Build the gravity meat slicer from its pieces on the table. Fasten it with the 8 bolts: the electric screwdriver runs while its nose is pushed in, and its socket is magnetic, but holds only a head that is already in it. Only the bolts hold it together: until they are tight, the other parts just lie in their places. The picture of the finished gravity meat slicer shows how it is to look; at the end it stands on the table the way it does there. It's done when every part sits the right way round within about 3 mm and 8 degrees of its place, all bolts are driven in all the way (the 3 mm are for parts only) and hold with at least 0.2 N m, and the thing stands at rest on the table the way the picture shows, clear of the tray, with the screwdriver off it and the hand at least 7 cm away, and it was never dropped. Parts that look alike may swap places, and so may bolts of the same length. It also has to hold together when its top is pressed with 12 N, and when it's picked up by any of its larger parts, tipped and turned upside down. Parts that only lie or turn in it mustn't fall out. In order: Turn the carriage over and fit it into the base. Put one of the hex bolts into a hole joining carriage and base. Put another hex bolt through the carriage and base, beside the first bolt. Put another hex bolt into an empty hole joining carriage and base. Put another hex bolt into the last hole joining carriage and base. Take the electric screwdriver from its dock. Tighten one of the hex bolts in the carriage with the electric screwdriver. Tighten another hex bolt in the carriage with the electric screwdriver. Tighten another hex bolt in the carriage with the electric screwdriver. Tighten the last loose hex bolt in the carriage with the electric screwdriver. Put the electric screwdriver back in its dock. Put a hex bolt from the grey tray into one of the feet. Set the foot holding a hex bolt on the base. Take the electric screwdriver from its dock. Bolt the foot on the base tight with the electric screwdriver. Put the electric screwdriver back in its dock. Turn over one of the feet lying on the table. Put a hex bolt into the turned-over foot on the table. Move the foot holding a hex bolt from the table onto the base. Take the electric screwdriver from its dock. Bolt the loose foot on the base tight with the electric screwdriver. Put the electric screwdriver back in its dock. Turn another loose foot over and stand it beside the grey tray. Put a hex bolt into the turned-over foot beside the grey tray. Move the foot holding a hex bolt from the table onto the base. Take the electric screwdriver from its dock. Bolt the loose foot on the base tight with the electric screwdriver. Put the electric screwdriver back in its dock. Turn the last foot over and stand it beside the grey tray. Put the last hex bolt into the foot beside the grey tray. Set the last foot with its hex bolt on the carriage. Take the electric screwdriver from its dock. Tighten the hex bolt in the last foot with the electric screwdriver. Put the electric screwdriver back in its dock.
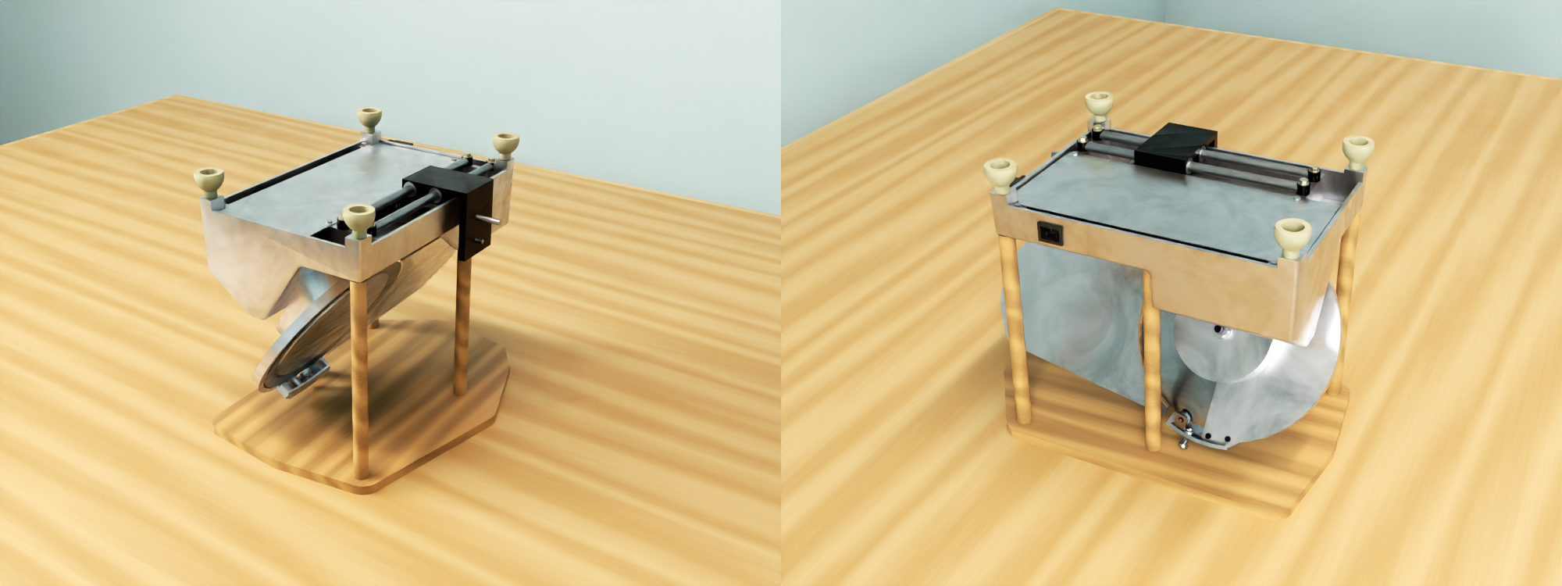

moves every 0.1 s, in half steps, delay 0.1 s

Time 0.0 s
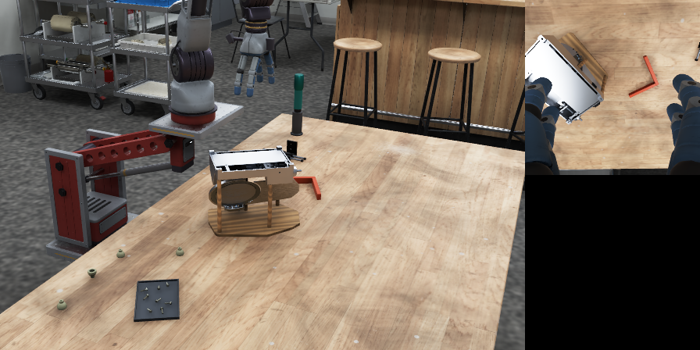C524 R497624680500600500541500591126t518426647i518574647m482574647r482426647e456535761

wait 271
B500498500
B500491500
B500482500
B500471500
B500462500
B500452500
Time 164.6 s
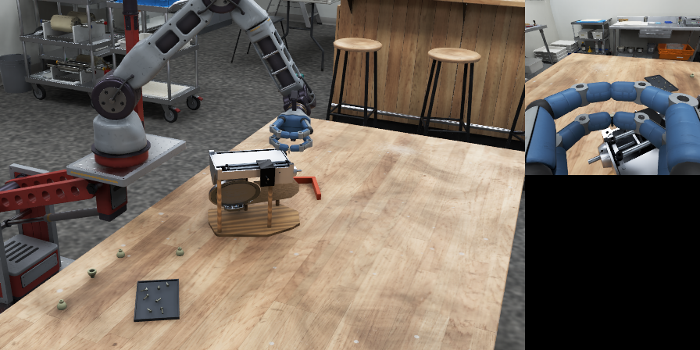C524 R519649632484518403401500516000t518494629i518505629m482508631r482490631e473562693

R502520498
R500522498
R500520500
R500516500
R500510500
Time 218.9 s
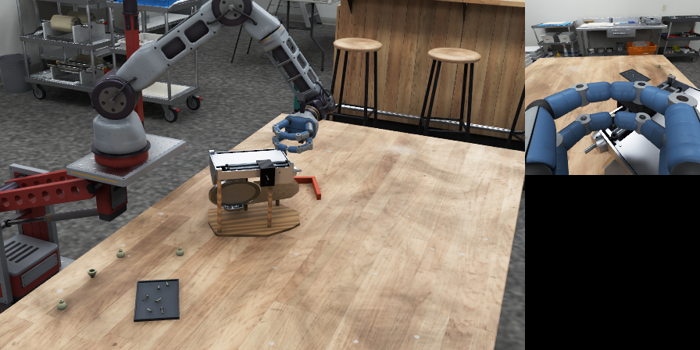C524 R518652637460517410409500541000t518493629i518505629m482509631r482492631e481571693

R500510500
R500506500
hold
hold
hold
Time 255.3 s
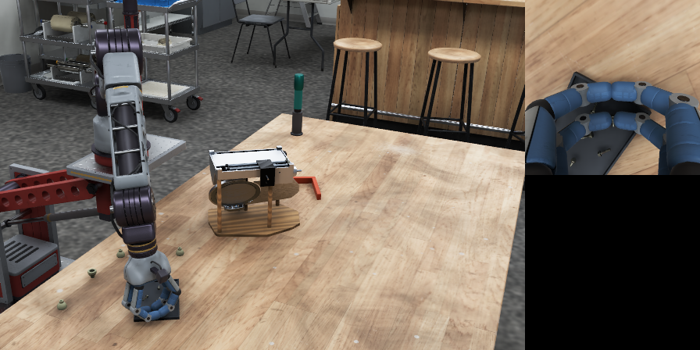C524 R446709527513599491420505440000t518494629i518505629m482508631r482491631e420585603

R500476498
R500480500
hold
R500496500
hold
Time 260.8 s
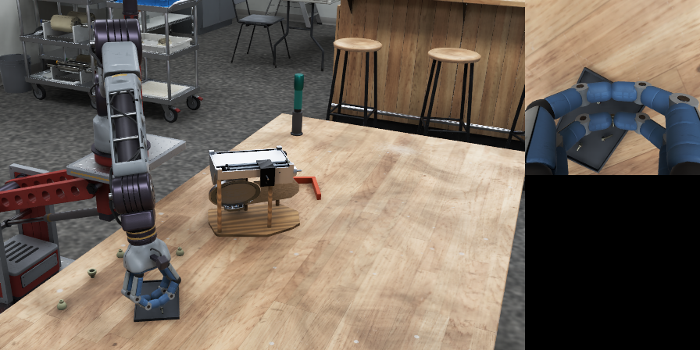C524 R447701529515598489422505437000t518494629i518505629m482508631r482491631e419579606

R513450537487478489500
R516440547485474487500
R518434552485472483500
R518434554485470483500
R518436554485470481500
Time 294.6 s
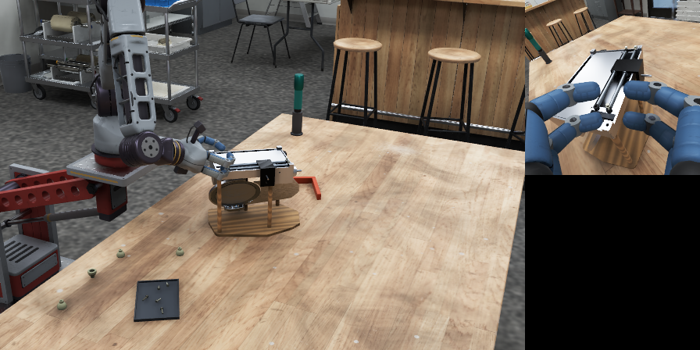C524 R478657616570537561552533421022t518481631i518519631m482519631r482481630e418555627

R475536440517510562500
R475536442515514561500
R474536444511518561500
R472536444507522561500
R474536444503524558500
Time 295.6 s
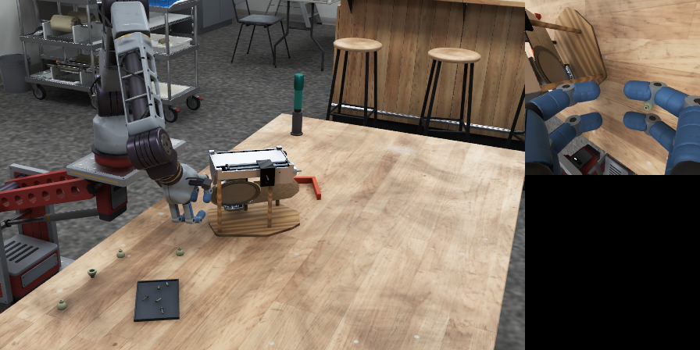C524 R463678585531583546465555424022t518481631i518519631m482519631r482481630e421561622

R469542437482544547500
R471544436481546543500
R469544437477548536500
R467546439474548530500
R467544439472550526500
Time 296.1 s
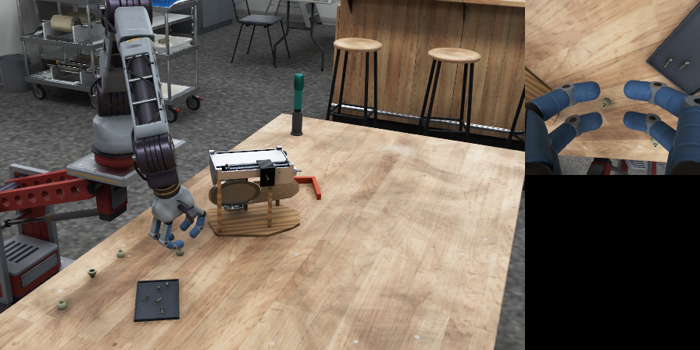C524 R456688570515596524426527438022t518481631i518519631m482519631r482481630e423563620

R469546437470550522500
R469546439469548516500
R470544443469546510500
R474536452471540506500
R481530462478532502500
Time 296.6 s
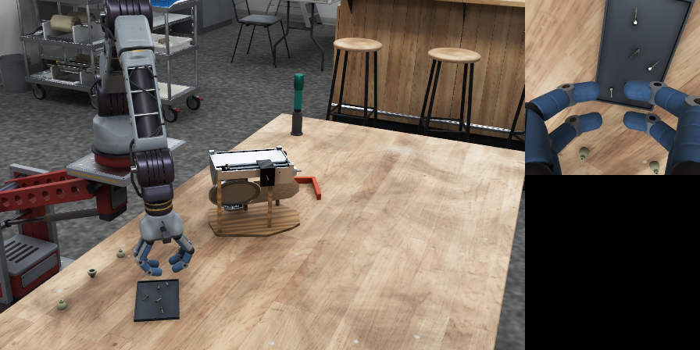C524 R447700552505600493404503474022t518481631i518519631m482519631r482481630e423567617

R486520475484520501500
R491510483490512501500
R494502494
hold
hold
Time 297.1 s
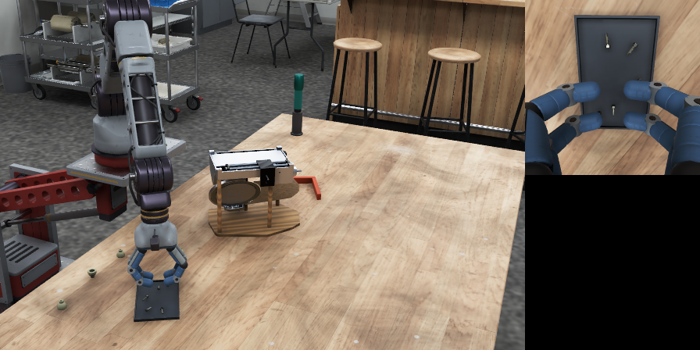C524 R445702548503599485401500484022t518481631i518519631m482519631r482481630e423568616

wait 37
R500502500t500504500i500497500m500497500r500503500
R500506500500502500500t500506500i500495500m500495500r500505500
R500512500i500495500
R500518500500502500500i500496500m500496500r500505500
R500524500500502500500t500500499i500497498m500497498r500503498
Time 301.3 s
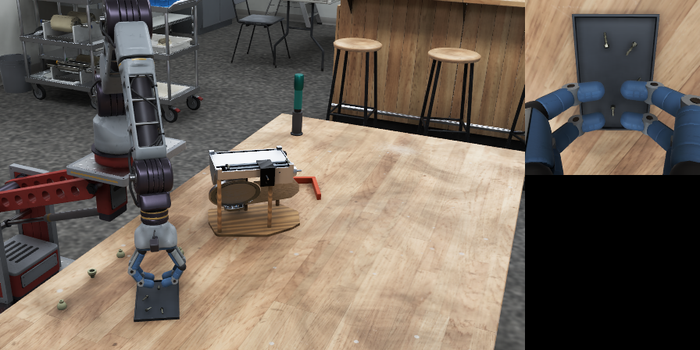C524 R445704548503599485401500484012t518487631i518515631m482515631r482485631e424570615

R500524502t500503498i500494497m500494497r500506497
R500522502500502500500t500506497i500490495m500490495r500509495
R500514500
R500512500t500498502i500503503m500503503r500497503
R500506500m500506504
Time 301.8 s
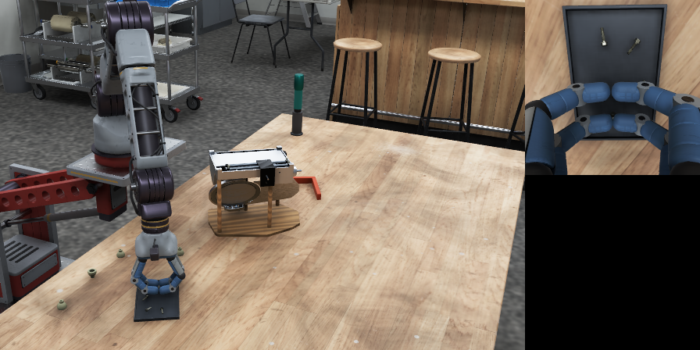C524 R445709548502599485401500486000t518492628i518506627m482506627r482493627e425572613

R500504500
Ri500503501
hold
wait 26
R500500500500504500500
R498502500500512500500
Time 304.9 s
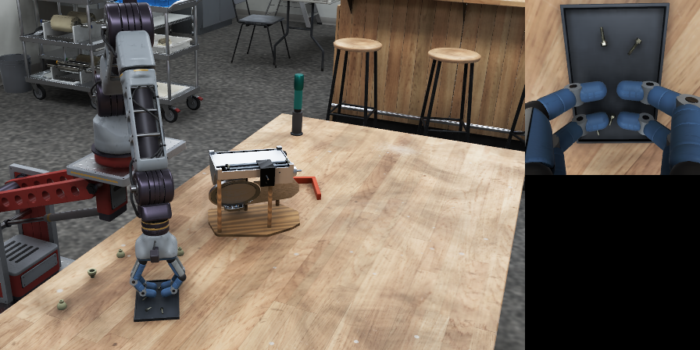C524 R445710548502599485401500486009t518487631i518512631m482512631r482488631e425573612

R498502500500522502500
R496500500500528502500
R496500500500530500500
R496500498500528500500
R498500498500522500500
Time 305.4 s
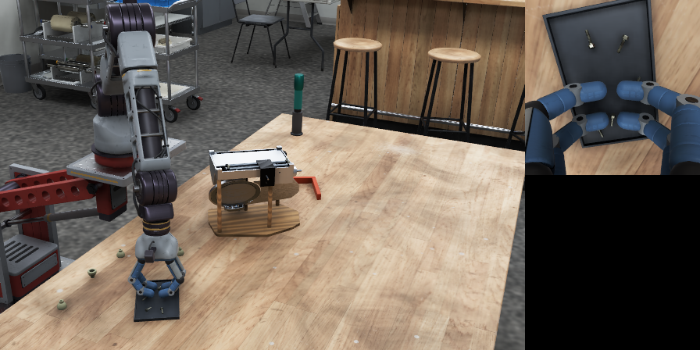C524 R444710548499599484400500504009t518487631i518512631m482512631r482488631e425573612

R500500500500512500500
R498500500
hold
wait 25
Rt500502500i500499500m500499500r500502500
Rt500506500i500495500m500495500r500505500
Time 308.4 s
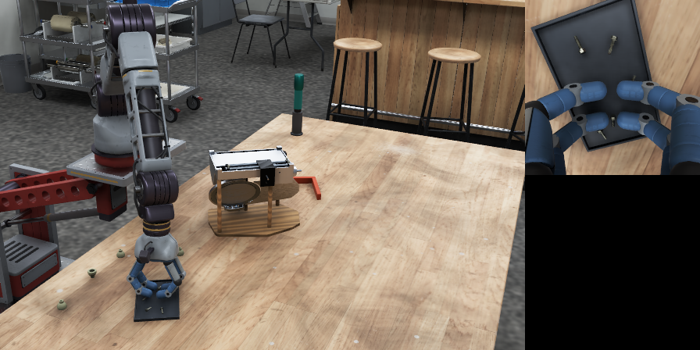C524 R444710548498599485401500514009t518488631i518512631m482512631r482488631e426573612

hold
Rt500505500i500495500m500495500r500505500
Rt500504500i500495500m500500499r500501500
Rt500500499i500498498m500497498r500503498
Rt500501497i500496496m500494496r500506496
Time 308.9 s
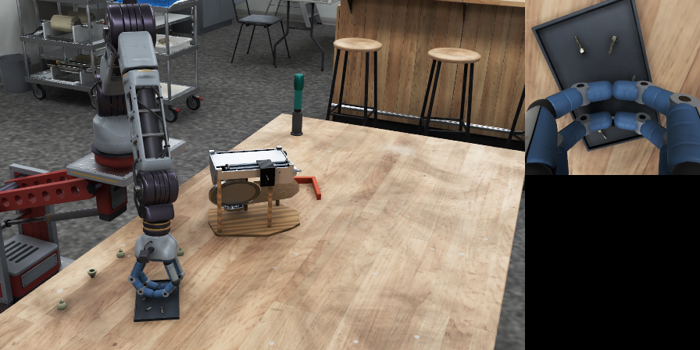C524 R444710548498599485401500514000t518494631i518507631m482509631r482491631e426573612

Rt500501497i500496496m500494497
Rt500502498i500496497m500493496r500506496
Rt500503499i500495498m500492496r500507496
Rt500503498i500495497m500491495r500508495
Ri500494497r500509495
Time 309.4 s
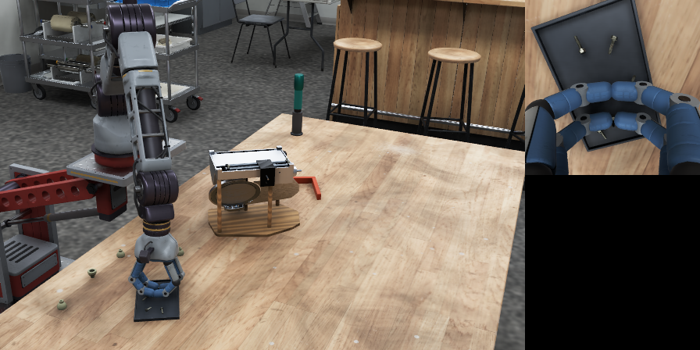C524 R444710548498599485401500514000t518494629i518506629m482509631r482492631e426573612

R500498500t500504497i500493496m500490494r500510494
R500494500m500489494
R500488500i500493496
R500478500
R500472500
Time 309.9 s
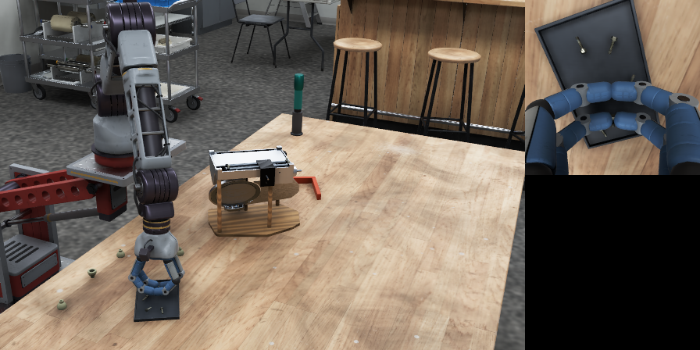C524 R444708548498599485401500514000t518494629i518505629m482509631r482492631e426573613

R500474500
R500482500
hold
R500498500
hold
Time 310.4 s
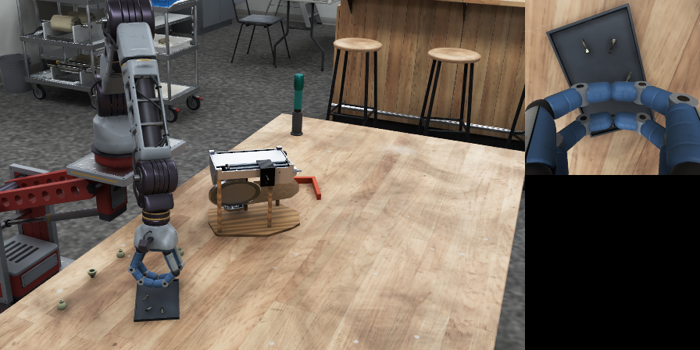C524 R444704548498599485401500514000t518494629i518505629m482509631r482492631e425569615

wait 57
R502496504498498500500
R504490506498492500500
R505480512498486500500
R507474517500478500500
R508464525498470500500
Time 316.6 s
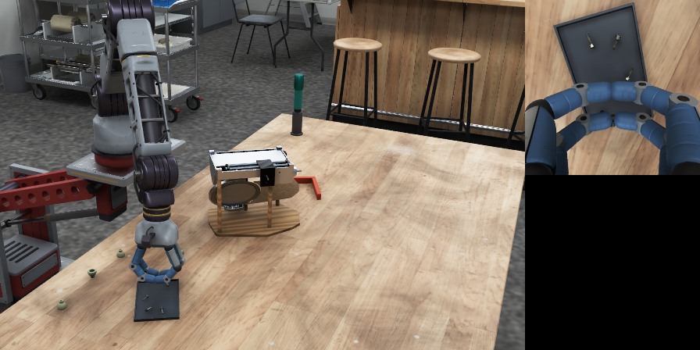C524 R444701550499599483400500508000t518494629i518505629m482509631r482492631e425568617

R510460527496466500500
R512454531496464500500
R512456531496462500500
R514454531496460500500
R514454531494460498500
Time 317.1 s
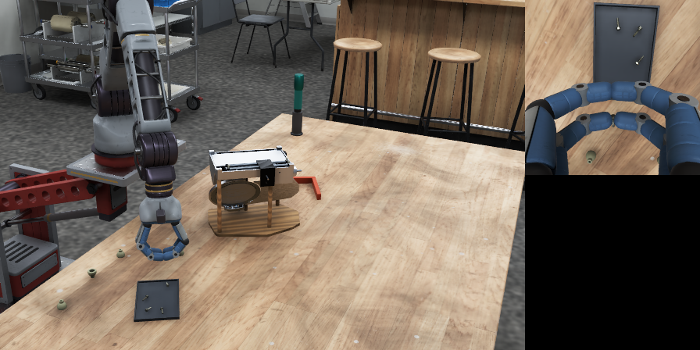C524 R447690557504598480403500477000t518494629i518505629m482509631r482492631e423558626

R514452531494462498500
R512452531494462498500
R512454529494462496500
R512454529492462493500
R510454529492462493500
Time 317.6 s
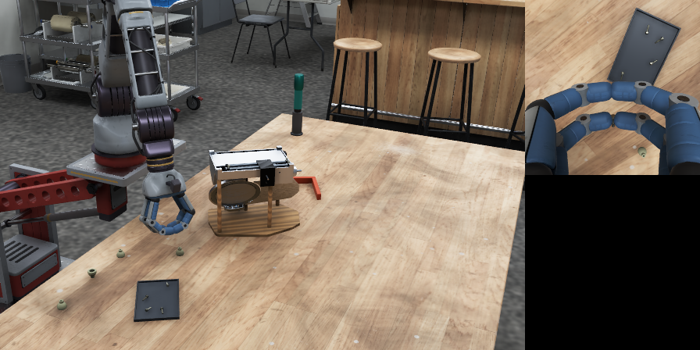C524 R451677565516596478418500443000t518494629i518505629m482509631r482492631e418547639

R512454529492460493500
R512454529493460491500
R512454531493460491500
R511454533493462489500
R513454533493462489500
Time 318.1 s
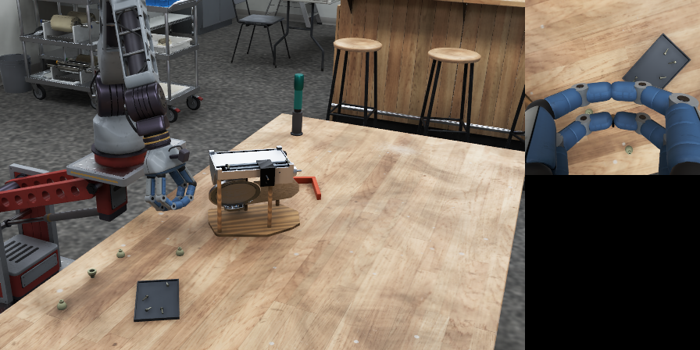C524 R454667572528594478439500421000t518494629i518505629m482509631r482492631e414542647

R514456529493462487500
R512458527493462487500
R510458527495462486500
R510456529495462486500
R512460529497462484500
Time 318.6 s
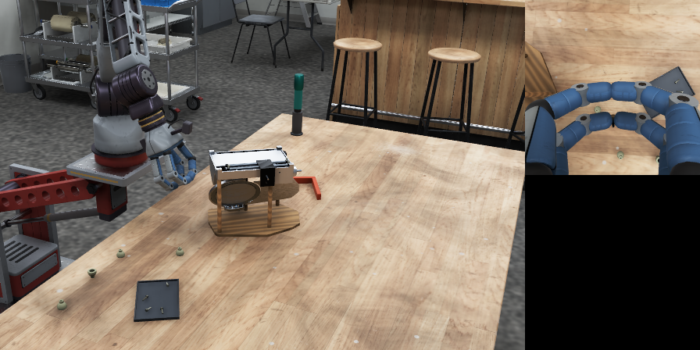C524 R458655580544588485468500405000t518494629i518505629m482509631r482492631e409537656

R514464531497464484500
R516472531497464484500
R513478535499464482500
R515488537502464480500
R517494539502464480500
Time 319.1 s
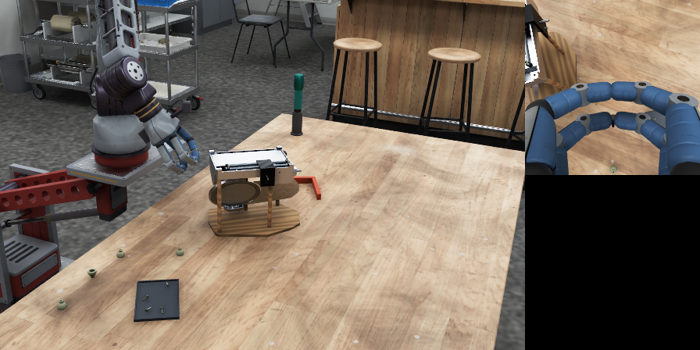C524 R462647590561579502503500400000t518494629i518505629m482509631r482492631e406536659

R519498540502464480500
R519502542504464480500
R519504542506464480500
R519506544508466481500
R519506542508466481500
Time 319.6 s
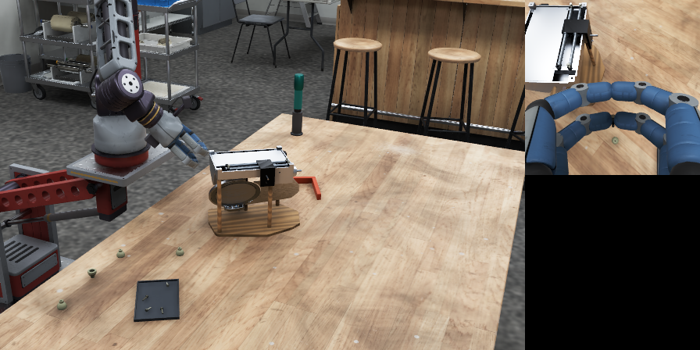C524 R467647600569569522530500405000t518494629i518505629m482509631r482492631e406538654

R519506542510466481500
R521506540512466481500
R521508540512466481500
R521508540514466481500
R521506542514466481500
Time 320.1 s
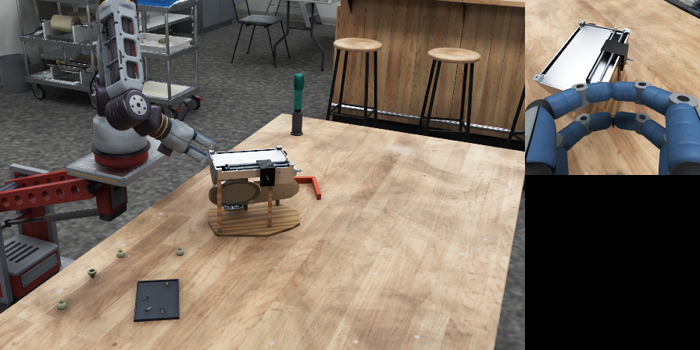C524 R472648613568553550559500419000t518494629i518505629m482509631r482492631e412544641

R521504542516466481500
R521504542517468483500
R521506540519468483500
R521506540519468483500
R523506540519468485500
